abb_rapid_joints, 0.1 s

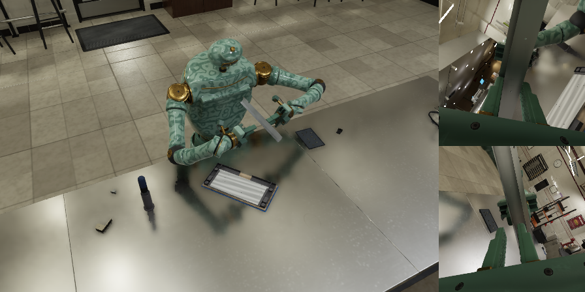R joints 75 22 -29 92 151 -97 -87, 528 -31 265, -30 94 -14, 28 23 93, 19. L joints 84 59 -66 128 143 -9 53, 514 53 262, 31 -95 10, -30 -19 -94, 26. Torso joints 150. Base. Camera 1470 -598 1192, -67 29 -68, 42 91 -2
T_ROB_R: MoveAbsJ [74.7,22.5,-28.5,92.5,150.9,-97.2,-87.2], vmax, fine, tool0;
T_ROB_R: g_MoveTo 18.6;
T_ROB_L: MoveAbsJ [83.8,59.2,-65.9,128.0,143.3,-8.8,53.2], vmax, fine, tool0;
T_ROB_L: g_MoveTo 26.5;
Set_torso [149.8];
Set_base [0.0,0.0,0.0];

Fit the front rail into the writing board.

T_ROB_R: MoveAbsJ [74.6,22.5,-28.5,92.5,150.8,-97.1,-87.1], vmax, fine, tool0;
T_ROB_L: MoveAbsJ [79.8,58.2,-62.6,128.6,143.3,-7.3,51.4], vmax, fine, tool0;
T_ROB_L: g_MoveTo 12.6;
